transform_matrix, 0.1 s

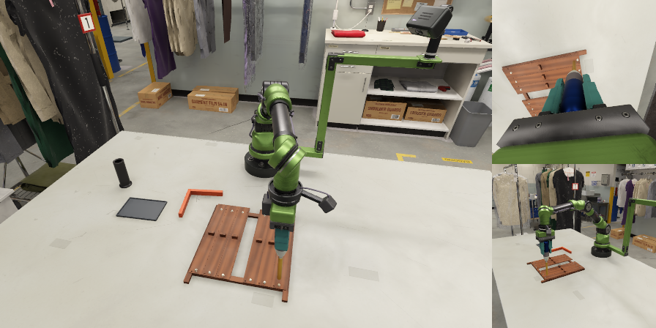R 537 141 182, 0 2 -100, 100 2 0, 34. Camera 987 174 691, -80 -21 -56, -24 97 -2
matrix: -0.024 1.000 0.004 0.537 1.000 0.023 0.019 0.141 0.019 0.005 -1.000 0.182; gripper: 0.034

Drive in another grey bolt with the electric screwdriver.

matrix: -0.024 1.000 0.004 0.546 1.000 0.024 0.018 0.142 0.018 0.004 -1.000 0.179; gripper: 0.024
